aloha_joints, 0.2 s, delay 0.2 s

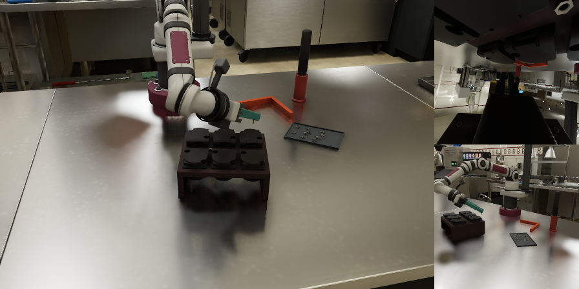R joints 5 71 51 -3 131 -9, 419 131 126, -51 72 -46, -80 -60 -5, 7. Camera 1201 -133 531, -84 19 -51, 22 98 1
[0.084, 1.232, 0.897, -0.048, 2.288, -0.150, 0.08]

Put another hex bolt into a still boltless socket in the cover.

[0.168, 1.380, 0.735, -0.139, 2.525, -0.237, 0.09]
